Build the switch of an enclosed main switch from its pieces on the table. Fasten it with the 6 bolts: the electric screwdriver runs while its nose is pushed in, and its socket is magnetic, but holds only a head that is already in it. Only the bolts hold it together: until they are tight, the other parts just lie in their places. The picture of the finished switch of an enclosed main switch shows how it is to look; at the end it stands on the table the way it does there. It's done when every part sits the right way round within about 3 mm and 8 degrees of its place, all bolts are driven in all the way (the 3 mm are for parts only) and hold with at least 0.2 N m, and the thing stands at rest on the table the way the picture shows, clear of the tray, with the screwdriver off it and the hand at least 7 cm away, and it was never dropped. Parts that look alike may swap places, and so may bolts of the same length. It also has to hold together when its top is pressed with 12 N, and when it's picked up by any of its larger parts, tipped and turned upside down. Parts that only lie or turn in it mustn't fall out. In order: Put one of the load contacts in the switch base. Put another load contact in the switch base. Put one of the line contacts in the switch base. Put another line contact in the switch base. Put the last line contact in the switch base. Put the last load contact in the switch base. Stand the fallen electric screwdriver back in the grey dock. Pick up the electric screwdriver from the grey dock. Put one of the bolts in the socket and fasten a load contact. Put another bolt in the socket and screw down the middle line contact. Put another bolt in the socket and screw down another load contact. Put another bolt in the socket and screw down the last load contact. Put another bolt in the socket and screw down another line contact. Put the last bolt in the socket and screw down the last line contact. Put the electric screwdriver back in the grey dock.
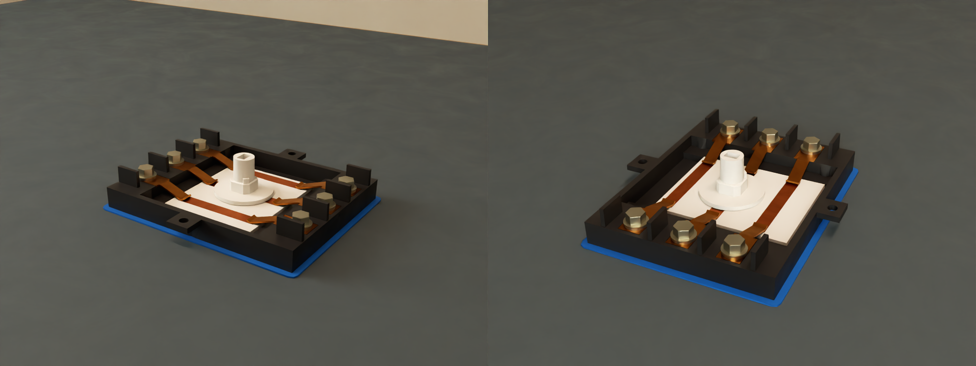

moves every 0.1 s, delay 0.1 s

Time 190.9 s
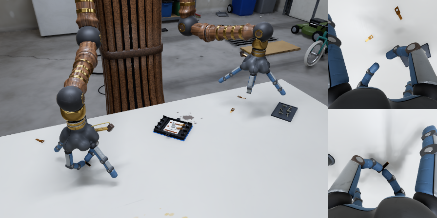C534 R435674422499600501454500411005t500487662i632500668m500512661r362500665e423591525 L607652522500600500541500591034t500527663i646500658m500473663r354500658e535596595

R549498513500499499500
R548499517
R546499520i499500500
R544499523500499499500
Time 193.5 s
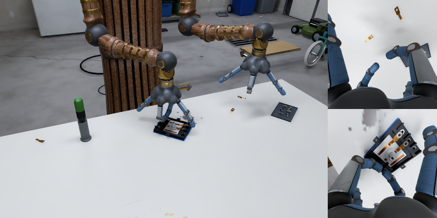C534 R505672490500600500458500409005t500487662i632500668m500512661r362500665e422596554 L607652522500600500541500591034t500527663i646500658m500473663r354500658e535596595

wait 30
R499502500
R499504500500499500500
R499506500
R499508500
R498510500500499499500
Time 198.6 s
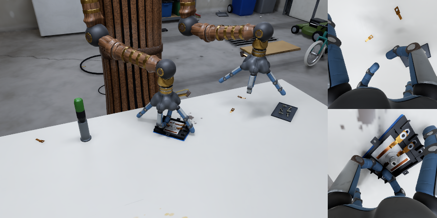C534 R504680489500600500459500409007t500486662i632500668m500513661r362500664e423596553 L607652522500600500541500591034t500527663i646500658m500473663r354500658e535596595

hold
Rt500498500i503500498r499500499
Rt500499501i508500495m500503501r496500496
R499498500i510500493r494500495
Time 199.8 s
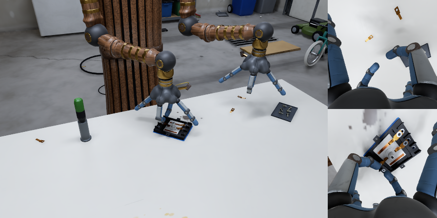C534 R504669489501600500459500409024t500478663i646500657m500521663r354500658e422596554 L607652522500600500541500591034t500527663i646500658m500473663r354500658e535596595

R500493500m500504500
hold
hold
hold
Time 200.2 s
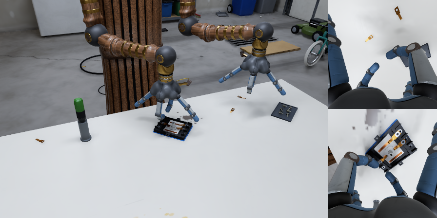C534 R504667489500600500459500409033t500474663i646500657m500527663r354500658e422596554 L607652522500600500541500591034t500527663i646500658m500473663r354500658e535596595

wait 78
Rt500499501m500501501
Rt500488509m500512509
Rt500463518m500539518
Rt500436517m500566517
Rt500433507m500568507
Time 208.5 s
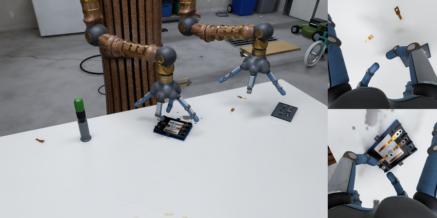C534 R504667489500600500459500409078t500451677i646500657m500548677r354500658e422596554 L607652522500600500541500591034t500527663i646500658m500473663r354500658e535596595

Rt500457499m500545499
Rt500476496m500525496
Rt500491498
hold
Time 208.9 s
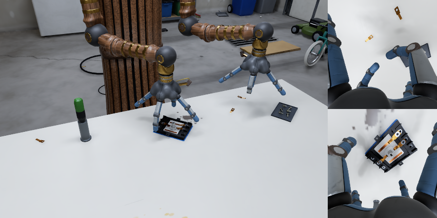C534 R504667489500600500459500409194t500393680i646500657m500607680r354500658e422596554 L607652522500600500541500591034t500527663i646500658m500473663r354500658e535596595

hold
Rt500499500
hold
hold
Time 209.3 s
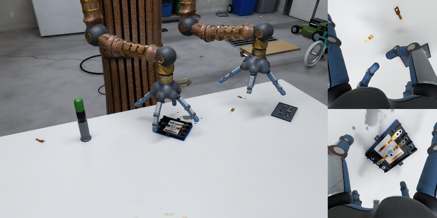C534 R504667489500600500459500409196t500390679i646500657m500610679r354500658e422596554 L607652522500600500541500591034t500527663i646500658m500473663r354500658e535596595

hold
Rt500501500
hold
Rt500504500m500496500 L498500501500499500500t500499500
Rt500509500m500490500 L497502501500495500500
Rt500512500m500489500 L494504501500488500500m500501500
Rt500510500m500490500 L491507501500479500500t500498499i499500501m500504498r501500501
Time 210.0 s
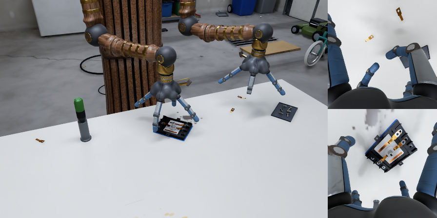C534 R504667489500600500459500409183t500399679i646500657m500601680r354500658e422596554 L606653522500600500532500595033t500526663i646500658m500473663r354500658e534596596

Rt500507499m500490499 L488511502500472500500t500495497i496500504m500509495r504500504
Rt500505500m500490500 L485514503500466500500t500491494i493500506m500515491r507500506
Rt500505500m500490500 L483515504500462500500t500491494i491500508m500514491r509500508
R499499501t500506500m500489500 L483516504500460500500t500488493i492500506m500517489r508500506e499500517
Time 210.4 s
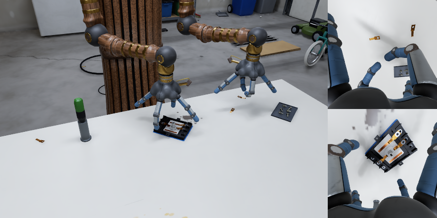C534 R504667489500600500459500409163t500407679i646500657m500589679r354500658e422596554 L600659523500600500481500598012t500518658i640500663m500486655r360500663e533596601

Rt500507500m500489500 L483516505500460500500t500492497i492500506m500510495r508500506
Rt500508500m500489500 L483516503499460500500t500494498i493500505m500507497r507500505
Rt500508500m500489500 L485514503499465500500t500497501i494500504m500502502r506500504
Rt500508500m500489500 L488510502500473500500t500500503m500498505
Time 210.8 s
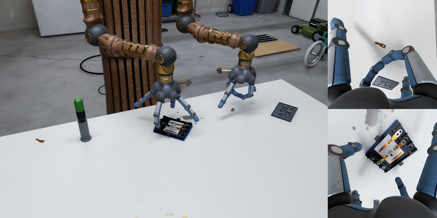C534 R504667489500600500459500409140t500416679i646500657m500576679r354500658e422596554 L594667524500600500430500571000t500511656i628500672m500494652r372500672e532596608

Rt500508500m500489500 L490507501500480500500t500507507i504500497m500488511r496500497
Rt500508500m500488500 L494504500499489500500i516500489r484500488
Rt500508500m500488500 L497501500499496500500t500505504
Rt500508500m500488500 L499499501500499500500
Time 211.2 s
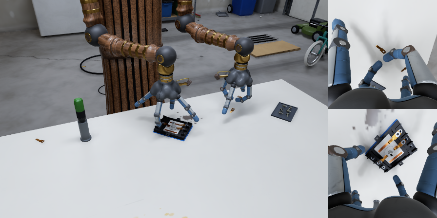C534 R504667489500600500459500409117t500426679i646500657m500563679r354500658e422596554 L591669524500600500417500556014t500517662i635500667m500484662r367500668e531596610

Rt500511500m500488500 Li506500495
Rt500512500m500487500 Li505500496
Rt500512500m500487500 Li505500496r496500496
Rt500512500m500487500 Li508500493r495500496
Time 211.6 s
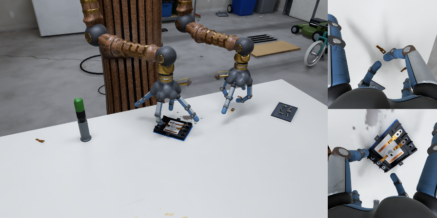C534 R504667489500600500459500409089t500440679i646500657m500548679r354500658e422596554 L591669524500600500417500556015t500517663i641500662m500483663r364500666e531596610

Rt500512500m500487500 Li505500495
Rt500512500m500487500
Rt500512500m500487500 Lr495500496
Rt500512500m500493499 Lr495500496
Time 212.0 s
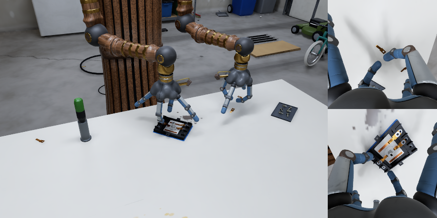C534 R504667489500600500459500409059t500455679i646500657m500534680r354500658e422596554 L591669524500600500417500556015t500517663i645500658m500483663r361500663e531596610

Rt500512500m500493499 Lr495500496
Rt500512500 Lr495500496
Rt500504499
Rt500508496i496500503m500486494r502500501
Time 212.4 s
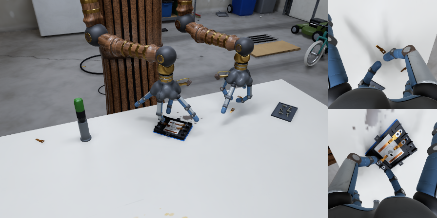C534 R504667489500600500459500409039t500468679i646500657m500527679r354500658e422596554 L591669524500600500417500556015t500517663i646500657m500483663r356500659e531596610

Rt500515492i493500506m500476487r505500504 Lr498500498
Rt500519490i492500506m500471483r508500507
Rt500513494i492500506m500482489r508500506
Rt500504498i492500506m500495497r508500506 Lr497500497
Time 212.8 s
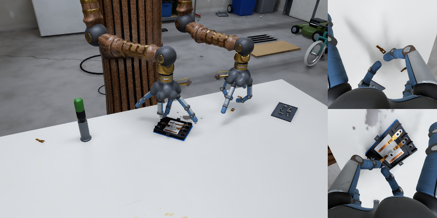C534 R504667489500600500459500409000t500485670i638500663m500501665r360500663e422596554 L591669524500600500417500556015t500517663i646500657m500483663r356500660e531596610

Rt500486509i498500502m500526514r504500503
Rt500489508i510500493r486500488
Rt500491507i510500492
Rt500498502i508500493m500509504r486500488
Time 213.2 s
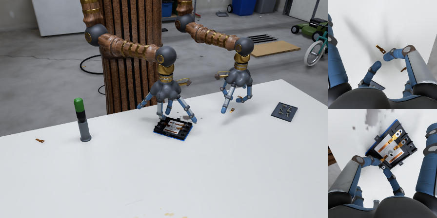C534 R504667489500600500459500409031t500474678i644500660m500524677r360500663e422596554 L591669524500600500417500556015t500517663i646500657m500483663r356500660e531596610

Rt500498501r495500496
Rt500499500i505500496r496500496
Ri505500496 L501500500
Rr498500498 L505502499
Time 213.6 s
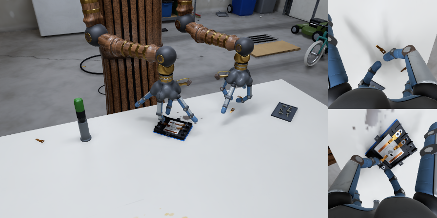C534 R504667489500600500459500409035t500473679i643500660m500527679r355500658e422596554 L592669524500600500417500556015t500517663i646500657m500483663r356500660e531596609

Ri503500497 L508504498
L511505497
L511505497
L508503497
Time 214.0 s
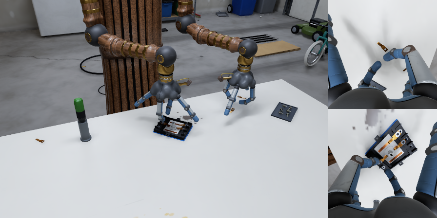C534 R504667489500600500459500409034t500473679i646500658m500527679r354500657e422596554 L596672523500600500417500556015t500517663i646500657m500483663r356500660e532596605

L505502498
hold
hold
hold
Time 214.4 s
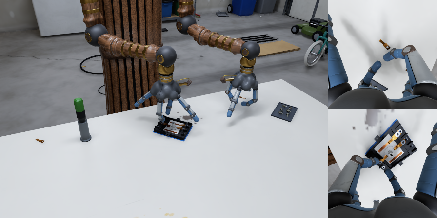C534 R504667489500600500459500409034t500473679i646500658m500527679r354500657e422596554 L598673522500600500417500556015t500517663i646500657m500483663r356500660e532596603

hold
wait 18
L498499501
L494499504
L488499508
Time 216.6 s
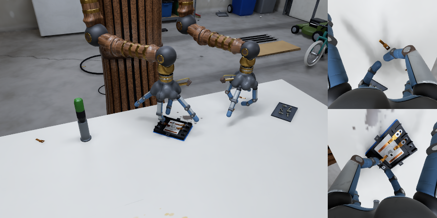C534 R504667489500600500459500409034t500473679i646500658m500527679r354500657e422596554 L597673523500600500417500556015t500517663i646500657m500483663r356500660e532596605

L482499512500499500500
L478499513
L478500513
L483500511
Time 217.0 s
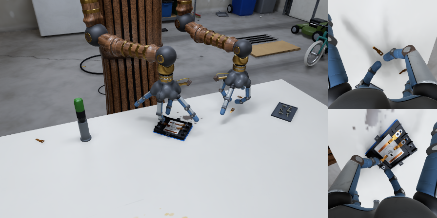C534 R504667489500600500459500409034t500473679i646500658m500527679r354500657e422596554 L588673528500600500417500555015t500517663i646500657m500483663r356500660e530596615

L491500506
L497499502
hold
L499499501
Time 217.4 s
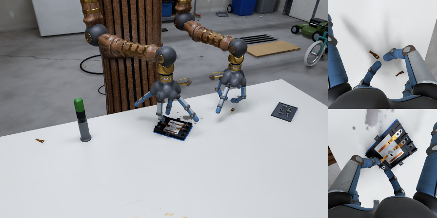C534 R504667489500600500459500409034t500473679i646500658m500527679r354500657e422596554 L586673530500600500417500555015t500517663i646500657m500483663r356500660e530595617

hold
hold
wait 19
L499500500
L503503498
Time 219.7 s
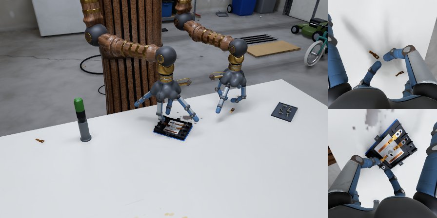C534 R504667489500600500459500409034t500473679i646500658m500527679r354500657e422596554 L586673530500600500417500555015t500517663i646500657m500483663r356500660e530595617

L508508495
L511514493
L513518492
L509517494
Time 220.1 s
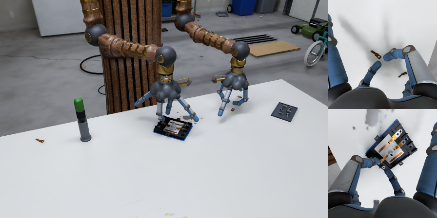C534 R504667489500600500459500409034t500473679i646500658m500527679r354500657e422596554 L590678527500600500417499555015t500517663i646500657m500483663r356500660e531596610

L503513497
L500508500
L499504501
L499503501
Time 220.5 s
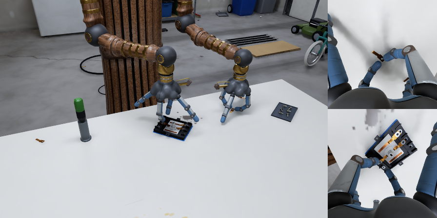C534 R504667489500600500459500409034t500473679i646500658m500527679r354500657e422596554 L592683526500600500417500555015t500517663i646500657m500483663r356500660e531596608

L500502501
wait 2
Lm500500501
Lm499500500r498500498
Lt500498499i497500503m500503498r499500499
Lt500497498i494500505m500505497r504500503
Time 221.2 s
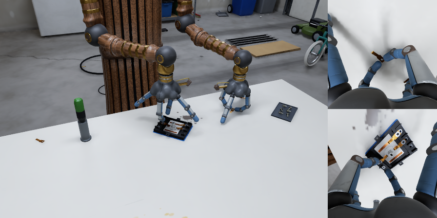C534 R504667489500600500459500409034t500473679i646500658m500527679r354500657e422596554 L592684526500600500417500555014t500517662i646500657m500483662r357500660e531596608

L499500501i492500506r506500505
Lt500498499i492500506r507500505
Li492500506r506500505
Li492500506r506500504
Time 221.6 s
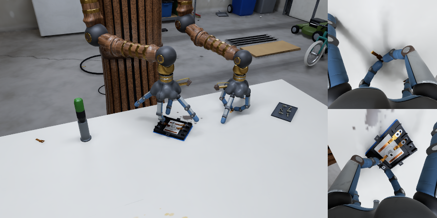C534 R504667489500600500459500409034t500473679i646500658m500527679r354500657e422596554 L593684526500600501417500555008t500515661i640500662m500487660r362500664e531596608

L499501500r505500504
Li492500506
hold
hold
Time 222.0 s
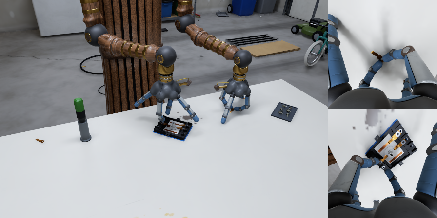C534 R504667489500600500459500409034t500473679i646500658m500527679r354500657e422596554 L593684526500600501417500555008t500515661i638500664m500487660r363501665e531596608

Lt500498499i492500505
Li492500505
Lr505499504
L500501502m500502499
